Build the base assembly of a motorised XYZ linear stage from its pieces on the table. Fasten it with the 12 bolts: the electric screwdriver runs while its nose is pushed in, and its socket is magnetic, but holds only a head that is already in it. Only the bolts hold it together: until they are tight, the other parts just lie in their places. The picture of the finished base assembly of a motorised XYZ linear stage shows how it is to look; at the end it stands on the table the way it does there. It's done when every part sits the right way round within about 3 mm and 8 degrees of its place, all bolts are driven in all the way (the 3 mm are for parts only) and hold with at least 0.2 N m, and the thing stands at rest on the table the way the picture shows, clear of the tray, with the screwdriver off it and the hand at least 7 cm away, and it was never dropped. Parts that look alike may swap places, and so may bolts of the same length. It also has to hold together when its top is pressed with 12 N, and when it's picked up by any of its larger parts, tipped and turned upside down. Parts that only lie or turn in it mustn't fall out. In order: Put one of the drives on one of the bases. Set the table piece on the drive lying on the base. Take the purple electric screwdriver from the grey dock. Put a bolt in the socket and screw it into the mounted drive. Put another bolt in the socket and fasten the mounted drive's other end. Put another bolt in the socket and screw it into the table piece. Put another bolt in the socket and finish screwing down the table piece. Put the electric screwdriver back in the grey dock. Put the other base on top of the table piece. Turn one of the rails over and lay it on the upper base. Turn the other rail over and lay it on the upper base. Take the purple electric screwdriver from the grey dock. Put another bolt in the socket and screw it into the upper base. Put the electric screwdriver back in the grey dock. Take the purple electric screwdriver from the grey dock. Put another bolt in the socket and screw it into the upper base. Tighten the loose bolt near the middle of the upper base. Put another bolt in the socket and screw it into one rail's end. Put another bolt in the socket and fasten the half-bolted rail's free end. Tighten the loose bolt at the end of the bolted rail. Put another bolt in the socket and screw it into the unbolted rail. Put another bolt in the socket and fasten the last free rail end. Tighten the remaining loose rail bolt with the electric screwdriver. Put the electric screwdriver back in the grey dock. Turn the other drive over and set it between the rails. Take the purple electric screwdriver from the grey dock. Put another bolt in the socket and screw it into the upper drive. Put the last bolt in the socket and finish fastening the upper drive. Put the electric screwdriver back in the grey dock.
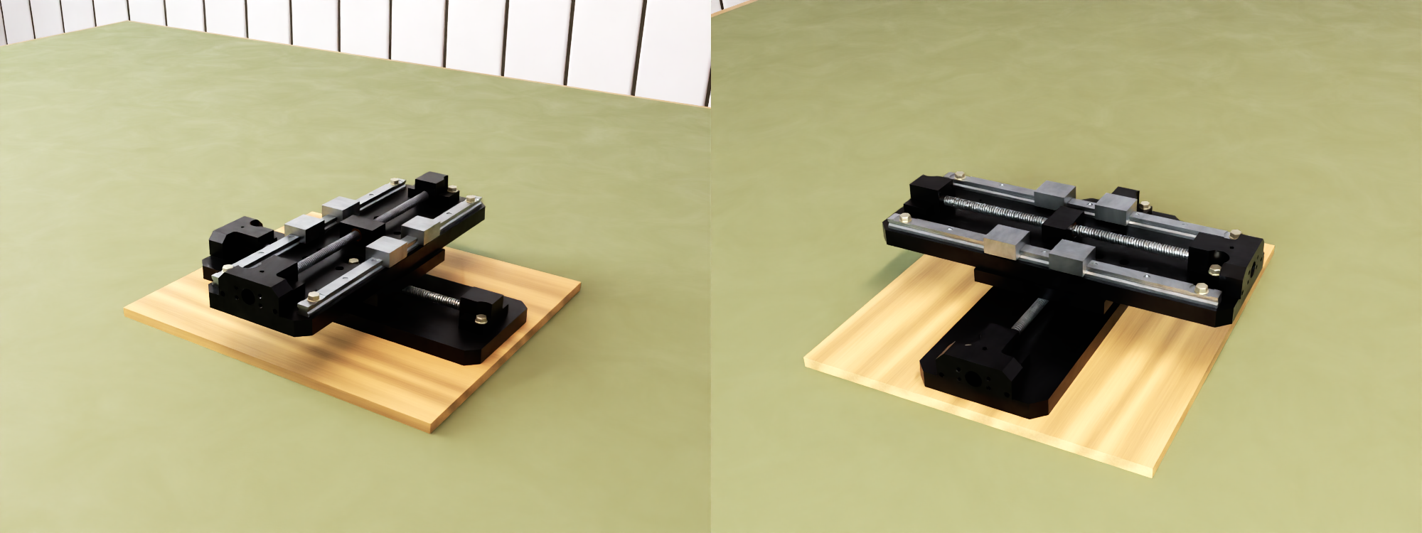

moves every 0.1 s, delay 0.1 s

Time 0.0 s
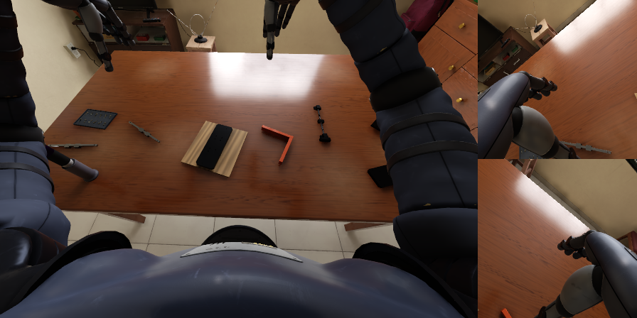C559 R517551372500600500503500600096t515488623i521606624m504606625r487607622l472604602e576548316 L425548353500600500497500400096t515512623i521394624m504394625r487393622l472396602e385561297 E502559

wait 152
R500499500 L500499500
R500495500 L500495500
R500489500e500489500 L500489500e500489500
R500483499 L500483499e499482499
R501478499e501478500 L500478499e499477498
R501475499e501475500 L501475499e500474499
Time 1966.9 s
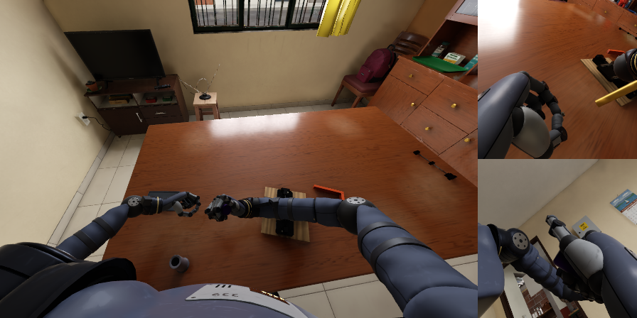C550 R480609284456469416446435553000t568595578i521533576m506528564r489526558l473535568e575602288 L458654311576554463458496409000t518459606i520447608m506455563r490457556l478458551e380603238 E509550

R500505499 L512501494496508493500
R500502499 L511501495497507495500
L509500496498506496500
R500500500 L507499497498505497500
L505500498498503498500
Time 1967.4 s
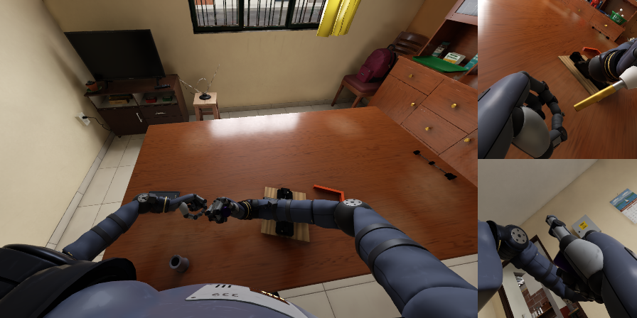C550 R480611283456469416446435553000t568595578i521533576m506528564r489526558l473535568e574603288 L464653307575543449445496416000t518459606i520447608m506455563r490457556l478458551e385609243 E509550

hold
L501500500500500499500
Lt501493496
hold
hold
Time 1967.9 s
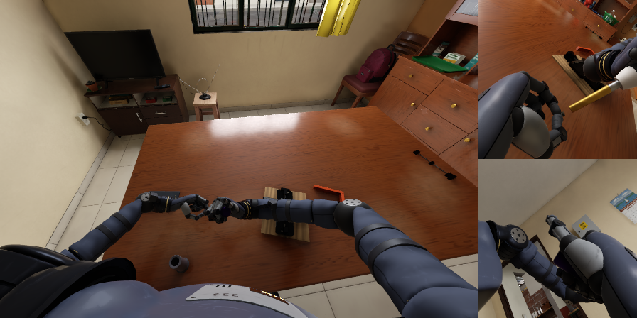C550 R480611283456469416446435553000t568595578i521533576m506528564r489526558l473535568e574603288 L465653307574540446443496418000t518459606i520447608m506455563r490457556l478458551e386610244 E509550

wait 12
Li500504498
hold
hold
hold
hold
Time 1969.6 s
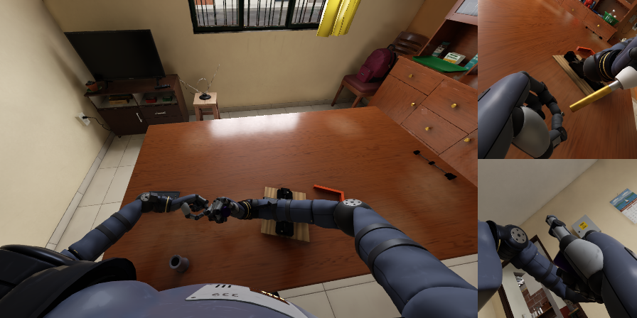C550 R480611284456469416446435553000t568595578i521533576m506528564r489526558l473535568e574603288 L465653307574540446443496418000t518459606i519447608m506455563r490457556l478458551e386610244 E509550

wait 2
L500500499501499500500
L499499499502497499500
L500499499503495498500
L500500499504494498500
L499500499505492498500e501501484
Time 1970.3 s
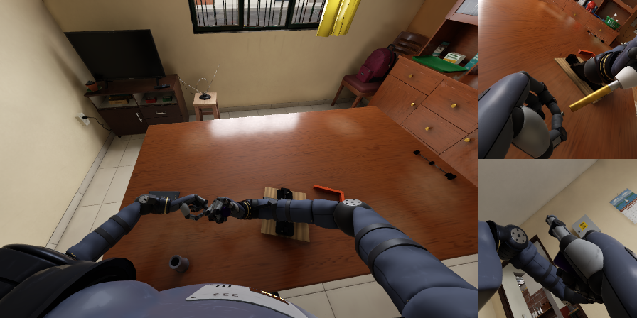C550 R480611283456469416446435553000t568595578i521533576m506528564r489526558l473535568e574603288 L465653307577540451446499416000t518459606i519447608m506455563r490457556l478458551e386610241 E509550

L499500499505491497500
L500500499506490496500
L501500499506490496500
L501500499506489496500
L500499499507489496500
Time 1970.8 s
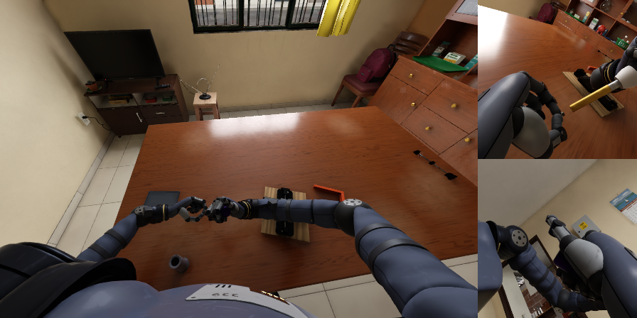C550 R480611284456469416446435553000t568595578i521533576m506528564r489526558l473535568e574603288 L465653307586540468461511408000t518459606i519447608m506455563r490457556l478458551e389612231 E509550

L500500499507489496500
L499500498506490497500t502493495
L499501498506490497500
L500500499506490496500
L501500499506491496500
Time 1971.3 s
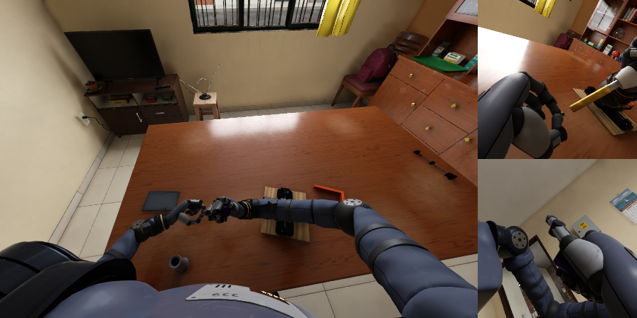C550 R480611284456469416446435553000t568595578i521533576m506528564r489526558l473535568e574603288 L465653307592537491481524405000t518459606i519447608m506455563r490457556l478458551e399615218 E509550

L501500499505491497500
L500500499505491497500
L500500499505492497500
L500500499504493497500
L500500499504494498500
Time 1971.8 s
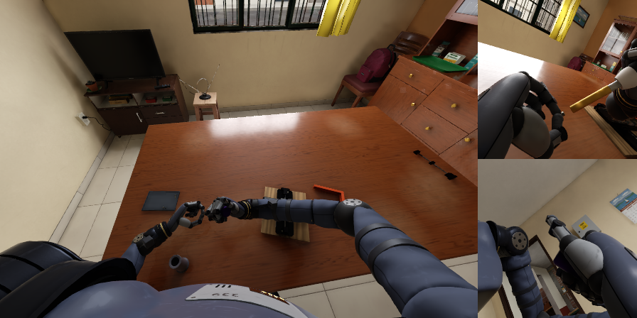C550 R480611284456469416446435553000t568595578i521533576m506528564r489526558l473535568e574603288 L465653308594531510498534406000t519459606i519447608m506455563r490457556l478458551e412619209 E509550

L500500499503495499500
L501500500502496499500
L501500500502498499500
L500500500501499499500
hold
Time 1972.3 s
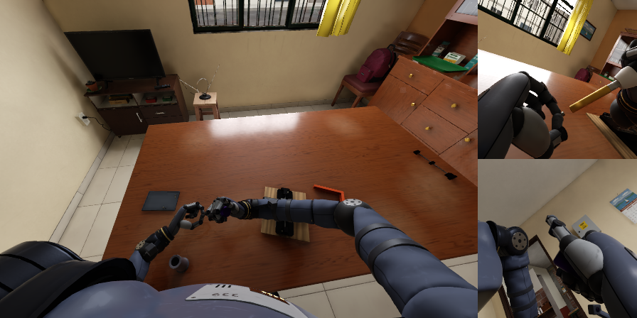C550 R480611284456469416446435553000t568595578i521533576m506528564r489526558l473535568e574603288 L465653308594528519507539408000t519459606i519447608m506455563r490457556l478458551e419620206 E509550

hold
hold
hold
hold
hold
hold
hold
hold
hold
hold
hold
hold
hold
Lt501493495
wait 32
L501500500501501498500
L502499500502503496500
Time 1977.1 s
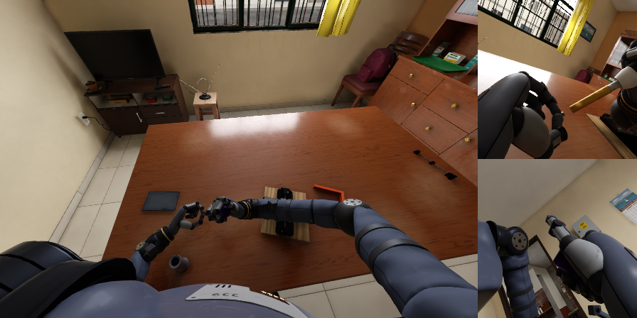C550 R480611284456469416446435553000t568595578i521533576m506528564r489526558l473535568e574603288 L465653308594528519508539408000t519459606i519447608m506455563r490457556l478458551e419620205 E509550

L502498499503504494500
L502497499503504494500e499503508
L502496499503504495500
L501496499503503495500
L501498499502502496500
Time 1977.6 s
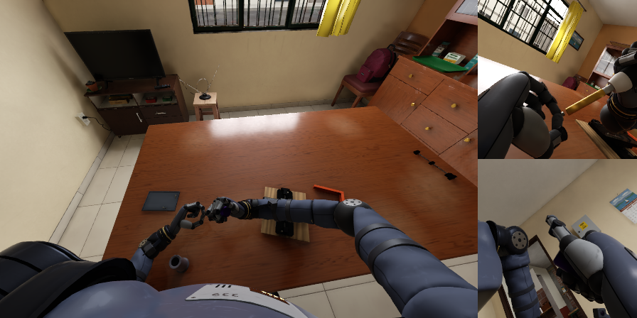C550 R480611284456469416446435553000t568595578i521533576m506528564r489526558l473535568e574603288 L467651307597517514505543410000t519459606i519447608m506455563r490457556l478458551e420622209 E509550

L502499500501502498500
L502499500501501499500
L501498500t500493495
L501499500
hold
